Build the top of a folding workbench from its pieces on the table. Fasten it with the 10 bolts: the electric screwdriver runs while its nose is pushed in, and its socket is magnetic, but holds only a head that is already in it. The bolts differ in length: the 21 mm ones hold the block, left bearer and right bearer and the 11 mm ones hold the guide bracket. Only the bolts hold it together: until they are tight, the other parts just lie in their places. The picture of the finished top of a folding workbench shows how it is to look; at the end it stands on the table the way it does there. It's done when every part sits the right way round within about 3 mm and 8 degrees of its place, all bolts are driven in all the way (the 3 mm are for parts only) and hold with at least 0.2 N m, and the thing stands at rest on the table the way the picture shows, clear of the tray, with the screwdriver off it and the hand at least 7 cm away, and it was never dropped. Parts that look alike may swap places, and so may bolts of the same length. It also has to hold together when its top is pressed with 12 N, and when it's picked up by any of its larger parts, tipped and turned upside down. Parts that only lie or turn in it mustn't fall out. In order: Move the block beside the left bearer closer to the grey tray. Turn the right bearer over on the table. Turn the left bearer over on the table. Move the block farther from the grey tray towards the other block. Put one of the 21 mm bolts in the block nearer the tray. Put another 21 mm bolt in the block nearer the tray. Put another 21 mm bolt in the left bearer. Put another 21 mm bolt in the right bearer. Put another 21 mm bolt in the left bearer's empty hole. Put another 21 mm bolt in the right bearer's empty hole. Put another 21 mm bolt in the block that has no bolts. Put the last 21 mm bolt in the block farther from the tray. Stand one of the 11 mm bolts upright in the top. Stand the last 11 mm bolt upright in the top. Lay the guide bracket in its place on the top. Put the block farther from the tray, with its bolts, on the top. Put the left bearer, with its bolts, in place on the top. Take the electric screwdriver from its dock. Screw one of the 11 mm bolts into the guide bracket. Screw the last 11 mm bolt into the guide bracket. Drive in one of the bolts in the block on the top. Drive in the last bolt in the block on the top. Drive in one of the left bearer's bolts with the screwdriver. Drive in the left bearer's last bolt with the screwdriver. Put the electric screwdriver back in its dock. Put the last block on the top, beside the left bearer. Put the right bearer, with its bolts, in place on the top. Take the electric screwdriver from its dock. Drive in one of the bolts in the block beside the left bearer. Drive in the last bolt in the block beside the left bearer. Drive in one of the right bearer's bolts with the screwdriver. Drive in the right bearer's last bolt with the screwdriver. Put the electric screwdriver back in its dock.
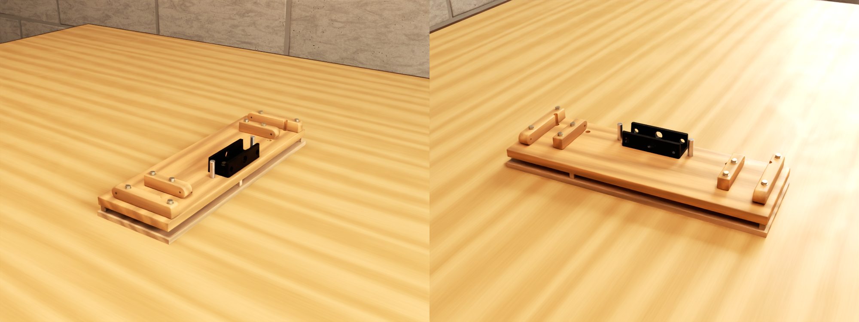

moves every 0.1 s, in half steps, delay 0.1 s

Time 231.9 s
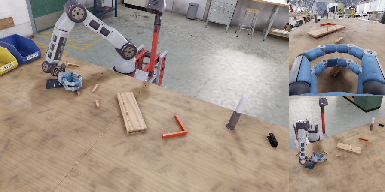C536 R417682508581512443443499418000t518493630i518506630m482506630r482493630e408593566

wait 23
R500502500
R500506500
hold
hold
hold
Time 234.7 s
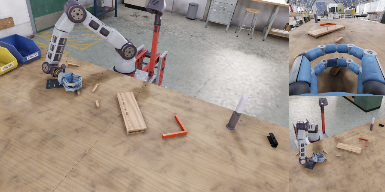C536 R417683508581511443443499418000t518493630i518506630m482506630r482493630e407594566

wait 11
R500502500
R500504500
R500506500
hold
hold
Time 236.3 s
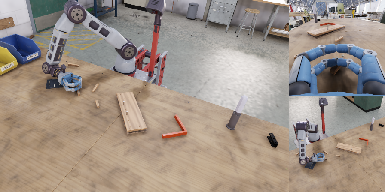C536 R417684508581512443443499418000t518493630i518506630m482506630r482493630e407594566

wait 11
Rt500501499i500497498m500497498r500503498
Rt500498500i500501499m500501499r500500499
Rt500494500i500506500m500506500r500495500
Rt500493501i500509501m500508501r500492501
Rm500508501
Rm500504501
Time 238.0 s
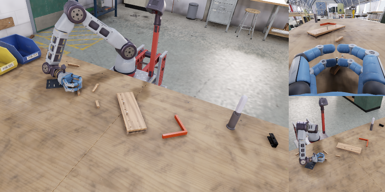C536 R417684508581512443443499418009t518487630i518512630m482512630r482488630e407594566

Rm500502500
hold
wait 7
R500496500
R500492500
R502482499
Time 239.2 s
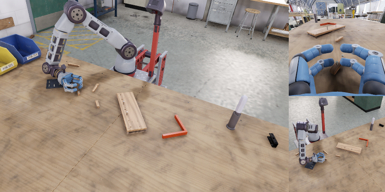C536 R417684508581512443443499418013t518485631i518515631m482515631r482485631e407594566

R502474499
R500474500
R498480501
hold
R500496500
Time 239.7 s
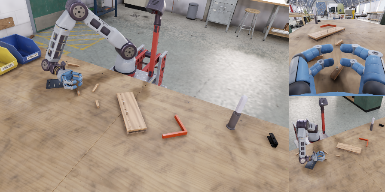C536 R417678508581512443443499418013t518485631i518515631m482515631r482485631e410590568

R500500500
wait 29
Rt500502500i500499500m500499500r500502500
R498494501t500502499i500498499m500498499r500503499
R498486501501498502500t500504498i500495497m500494497r500506497
R496480501502492503500t500505497i500492496m500492496r500508496
R492478503505484506500t500505498i500493497m500493497
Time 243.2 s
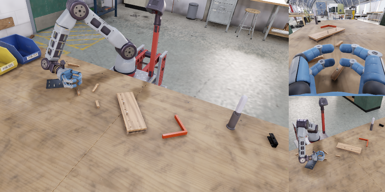C536 R417676508581512443443499418009t518488630i518513630m482513630r482488630e411589568

R489480509508472514500t500498501i500502502m500503502r500497502
R486484511509460521500
R483492514509452524500t500496502i500505503
R481498518508448527500
R482502519507446528500
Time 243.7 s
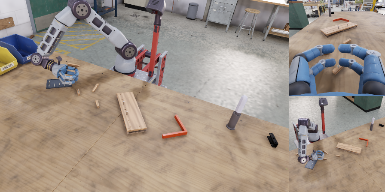C536 R414673512591527469468499405008t518488630i518512630m482512630r482489630e414588565

R482500519504446528500
R481502518500446528500
R479502519498446530500
R481504521495446529500
R482506522492444529500
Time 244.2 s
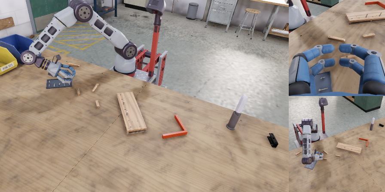C536 R409674518585551514517499401009t518487630i518512630m482513630r482488630e418589557

R483506526488444527500
R484504528487444526500
R482506529483446524500
R478510527481446521500
R477512529478446520500
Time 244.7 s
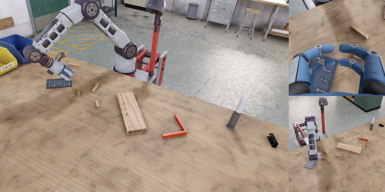C536 R403676526555572543562499422009t518487630i518512630m482513630r482488630e428583555

R477514529475446517500
R477514529474446515500
R474516528474446513500
R473516527472446510500
R470518526471448505500
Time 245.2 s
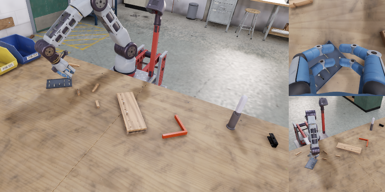C536 R396680534521587544592497461009t518487630i518512630m482513630r482488630e438573563

R470516524471448502500
R473516521473452501500
R478516517477460500500
R482518512483470501500
R488516507490482500500
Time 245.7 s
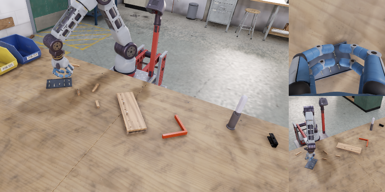C536 R388685539504597526600495505009t518487630i518512630m482513630r482488630e442567572

R495512504494490499500
hold
hold
hold
hold
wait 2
